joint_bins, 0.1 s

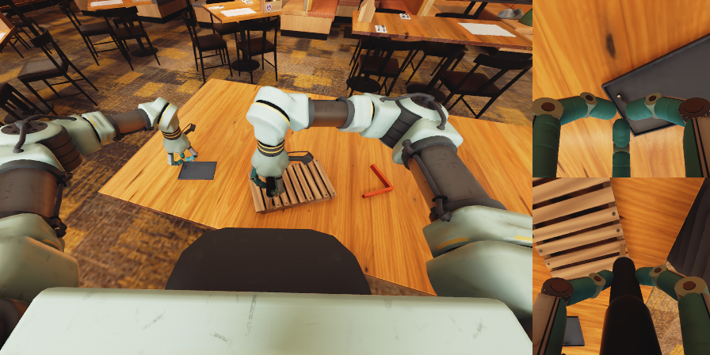R joints 85 15 -84 115 -132 119 89, 387 -2 173, -1 0 -100, -87 50 0, 22, tips 0 -17 146, 21 13 146, -14 8 146. L joints 83 42 -102 72 -124 87 -80, 590 359 41, 6 12 -99, 4 -99 -12, 12, tips 0 14 132, 12 -7 132, -12 -7 132. Torso joints 342. Base. Camera 99 3 607, 58 1 -81, 2 -100 0

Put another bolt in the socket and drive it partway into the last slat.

128 128 128 128 128 128 128 12 128 128 128 128 128 128 128 128 128 128 128 128 128 128 128 128 22 128 128 128 128 128 128 128 128 128 128 128 128 128
